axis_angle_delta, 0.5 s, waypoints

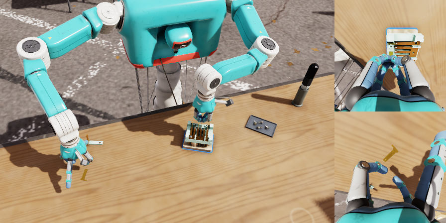R 481 -489 48, 0 0 -100, -41 -91 0, 19, tips 0 -16 111, 96 0 109, 0 17 111, -90 0 114. L 454 -11 99, -4 2 -100, 95 30 -3, 0, tips 0 6 122, 5 0 123, 0 -6 122, -5 0 122. Base. Camera 1122 -371 922, -66 21 -72, 30 95 1

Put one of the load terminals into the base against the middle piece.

right position: 0.0 0.0 0.0; gripper: 1.9; thumb: 0.0 0.0 -0.1; index: 0.0 0.0 0.0; middle: 0.0 0.1 0.0; ring: -0.4 0.0 -0.3
left position: 0.1 0.1 -0.4; rotation: -0.71 0.33 -0.62 0.8; thumb: 0.1 -1.8 -1.2; index: -3.4 0.0 -3.3; middle: 0.3 2.7 -2.2; ring: 3.1 -0.1 -2.8
